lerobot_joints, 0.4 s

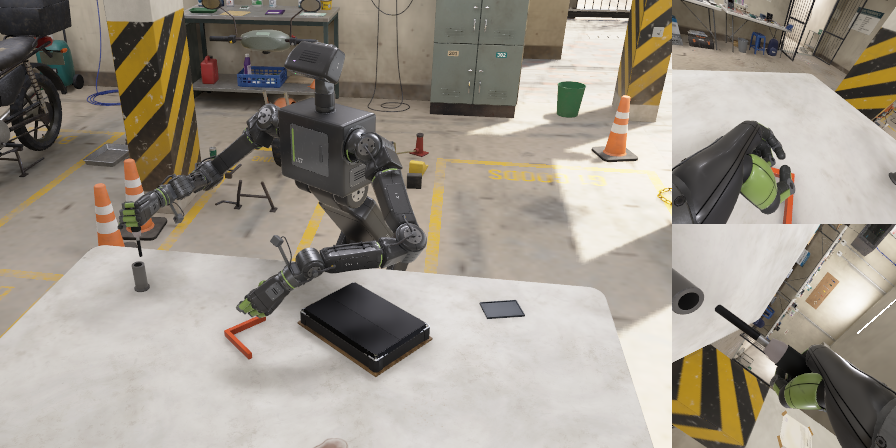R joints 35 38 -36 104 -9 -49 -35, 647 -291 252, 76 -64 -9, 64 77 -10, 0, tips 35 63 103, 20 37 69, 5 35 69, -10 32 63, -22 32 59. L joints 34 48 -39 93 68 -40 57, 573 185 129, 10 -79 -61, -96 -23 13, 2, tips 18 -35 106, 18 -60 108, 6 -43 74, -10 -40 66, -21 -39 59. Torso joints 414. Base. Camera 1492 1347 1147, -66 -59 -47, -66 75 -1
{"right_j1.pos": 35.4, "right_j2.pos": 38.1, "right_j3.pos": -35.6, "right_j4.pos": 103.8, "right_j5.pos": -9.4, "right_j6.pos": -48.8, "right_j7.pos": -34.7, "right_grip.pos": 0, "right_thumb_x.pos": 34.9, "right_thumb_y.pos": 63.3, "right_thumb_z.pos": 102.9, "right_index_x.pos": 19.9, "right_index_y.pos": 36.9, "right_index_z.pos": 68.5, "right_middle_x.pos": 5.4, "right_middle_y.pos": 34.8, "right_middle_z.pos": 68.9, "right_ring_x.pos": -9.6, "right_ring_y.pos": 31.8, "right_ring_z.pos": 63.4, "right_little_x.pos": -22.2, "right_little_y.pos": 32.2, "right_little_z.pos": 59.1, "left_j1.pos": 34.1, "left_j2.pos": 47.9, "left_j3.pos": -38.6, "left_j4.pos": 93.0, "left_j5.pos": 68.4, "left_j6.pos": -40.0, "left_j7.pos": 57.3, "left_grip.pos": 2, "left_thumb_x.pos": 17.5, "left_thumb_y.pos": -34.8, "left_thumb_z.pos": 106.2, "left_index_x.pos": 18.3, "left_index_y.pos": -59.7, "left_index_z.pos": 108.0, "left_middle_x.pos": 6.0, "left_middle_y.pos": -43.3, "left_middle_z.pos": 73.6, "left_ring_x.pos": -9.7, "left_ring_y.pos": -40.2, "left_ring_z.pos": 65.8, "left_little_x.pos": -21.5, "left_little_y.pos": -38.9, "left_little_z.pos": 59.3, "t1.pos": 414.5, "forward.pos": 0.0, "left.pos": 0.0, "turn_left.pos": 0.0}

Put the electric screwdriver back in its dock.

{"right_j1.pos": 35.6, "right_j2.pos": 38.0, "right_j3.pos": -35.6, "right_j4.pos": 103.8, "right_j5.pos": -9.1, "right_j6.pos": -49.1, "right_j7.pos": -34.8, "right_grip.pos": 0, "right_thumb_x.pos": 34.7, "right_thumb_y.pos": 65.0, "right_thumb_z.pos": 101.9, "right_index_x.pos": 19.7, "right_index_y.pos": 44.7, "right_index_z.pos": 58.5, "right_middle_x.pos": 5.0, "right_middle_y.pos": 46.8, "right_middle_z.pos": 59.1, "right_ring_x.pos": -10.6, "right_ring_y.pos": 41.8, "right_ring_z.pos": 48.4, "right_little_x.pos": -21.2, "right_little_y.pos": 41.2, "right_little_z.pos": 53.1, "left_j1.pos": 34.1, "left_j2.pos": 47.9, "left_j3.pos": -38.6, "left_j4.pos": 92.9, "left_j5.pos": 68.5, "left_j6.pos": -39.9, "left_j7.pos": 57.3, "left_grip.pos": 2, "left_thumb_x.pos": 17.5, "left_thumb_y.pos": -34.0, "left_thumb_z.pos": 106.3, "left_index_x.pos": 18.3, "left_index_y.pos": -59.3, "left_index_z.pos": 107.9, "left_middle_x.pos": 5.8, "left_middle_y.pos": -43.7, "left_middle_z.pos": 73.7, "left_ring_x.pos": -9.7, "left_ring_y.pos": -40.3, "left_ring_z.pos": 65.6, "left_little_x.pos": -21.3, "left_little_y.pos": -38.9, "left_little_z.pos": 59.3, "t1.pos": 414.5, "forward.pos": 3.1, "left.pos": -13.4, "turn_left.pos": -0.5}
